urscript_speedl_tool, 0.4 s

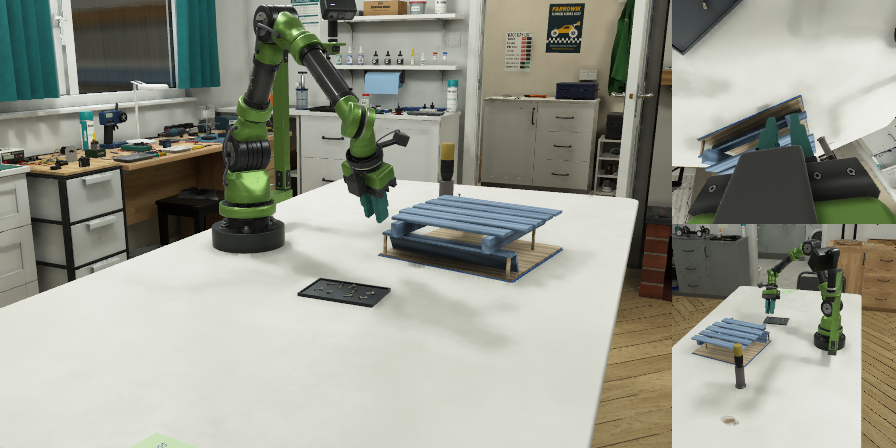R 80 304 1326, 19 86 47, -71 -21 67, 20. Camera 430, 0 24 97, 100 0 0

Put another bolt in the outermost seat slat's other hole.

speedl(in_tool([0.215, -0.050, -0.031, 0.01, -0.44, -0.34]), a=5)
rq_move(201)
